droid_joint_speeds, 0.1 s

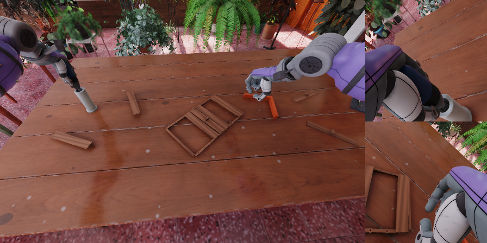R joints 119 68 -94 103 71 -51 29, 572 -297 133, 0 0 -100, 98 21 0, 5, tips 17 33 107, 18 61 108, 7 44 74, -10 40 66. L joints 102 44 -54 61 51 -70 27, 696 381 152, -2 0 -100, -96 -27 2, 26, tips 16 -25 124, 22 -67 124, 5 -64 123, -12 -66 122. Torso joints 363. Base. Head -5 50. Camera 183 -6 478, 64 -5 -77, -8 -100 0

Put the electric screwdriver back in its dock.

[0.00, 0.00, 0.00, 0.01, 0.00, 0.00, 0.00, 0.95, 0.000, 0.000, 0.000, 0.000, 0.000, 0.000, 0.000, 0.000, 0.000, 0.000, 0.000, 0.000, -0.04, 0.00, 0.00, -0.01, -0.01, 0.05, 0.00, 0.88, 0.000, 0.000, 0.000, 0.000, 0.000, 0.000, 0.000, 0.000, 0.000, 0.000, 0.000, 0.000, 0.000, 0.000, 0.000, 0.00, 0.00, 0.00]
